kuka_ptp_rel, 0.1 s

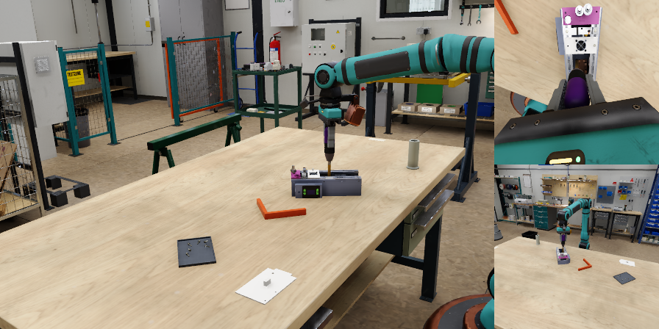R joints 15 2 100 0 78 131, 653 -162 941, 2 1 -100, 56 -83 0, 35. Base. Camera 182 1325 1361, 45 -84 -30, -89 -45 -5

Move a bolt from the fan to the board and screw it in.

GRIP(0.0)
